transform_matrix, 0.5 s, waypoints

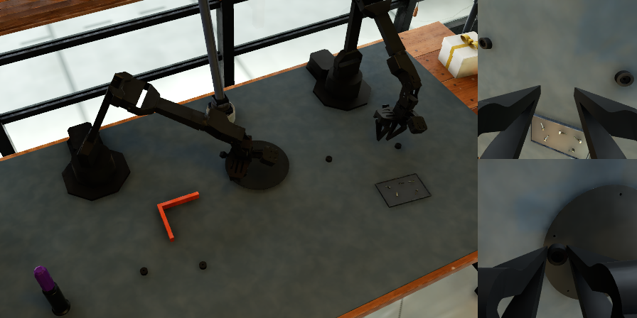R 300 -63 59, -12 11 -99, -79 59 17, 20. L 382 412 80, 6 -29 -96, 8 96 -29, 36. Camera 1222 -504 1310, -59 28 -76, 43 90 0
right matrix: -0.597 -0.793 -0.122 0.300 -0.802 0.586 0.113 -0.063 -0.018 0.166 -0.986 0.059; gripper: 0.020
left matrix: -0.995 0.077 0.057 0.382 0.057 0.955 -0.291 0.412 -0.077 -0.286 -0.955 0.080; gripper: 0.036

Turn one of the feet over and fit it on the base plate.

right matrix: -0.490 -0.872 -0.018 0.295 -0.872 0.490 0.006 -0.067 0.004 0.019 -1.000 0.032; gripper: 0.015
left matrix: -0.998 -0.055 -0.001 0.382 -0.055 0.998 -0.019 0.483 0.002 -0.019 -1.000 0.037
